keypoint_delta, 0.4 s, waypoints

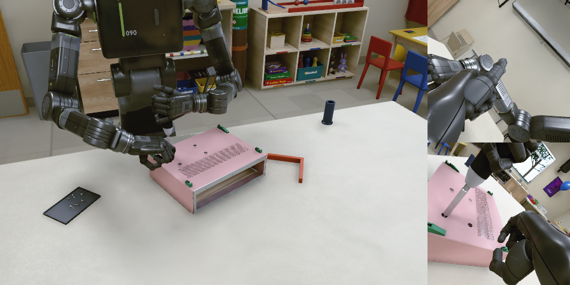R -144 653 937, 37 93 4, 88 -37 31, 3, tips 17 34 106, 18 60 108, 7 44 74, -10 40 66, -21 39 60. L -199 490 1072, -97 -8 23, 22 11 97, 0, tips 66 -95 80, 22 -44 79, 5 -37 73, -11 -34 71, -30 -49 78. Base. Camera 792, 0 52 85, 100 0 0

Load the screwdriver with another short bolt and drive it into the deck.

R500500500496502499504498501t500500500i500500499m500499500r500500500l500500500 L500499500500502501500502501t498499500i499499498m500498496r500499496l500500499 B500500500
